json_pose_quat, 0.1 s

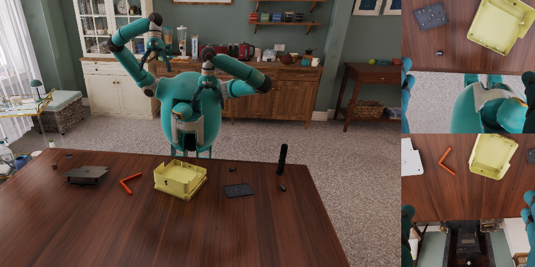R 245 -142 601, 32 0 -95, 0 100 0, 126, tips 0 -75 146, 12 74 147, -12 74 147. L 346 136 461, 0 -1 -100, 0 -100 1, 126, tips 0 75 145, 12 -74 147, -12 -74 147. Base. Camera 1549 237 922, -88 -10 -46, -11 99 1
{"right": {"position": [0.245, -0.142, 0.601], "rotation": [0.161, 0.000, 0.987, 0.002], "gripper": 0.126, "thumb": [0.000, -0.075, 0.146], "index": [0.012, 0.074, 0.147], "middle": [-0.012, 0.074, 0.147]}, "left": {"position": [0.346, 0.136, 0.461], "rotation": [0.003, 1.000, 0.000, 0.000], "gripper": 0.126, "thumb": [0.000, 0.075, 0.145], "index": [0.012, -0.074, 0.147], "middle": [-0.012, -0.074, 0.147]}, "base": [0.000, 0.000, 0.000]}

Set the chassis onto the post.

{"right": {"position": [0.250, -0.144, 0.601], "rotation": [0.162, -0.002, 0.987, 0.001]}}
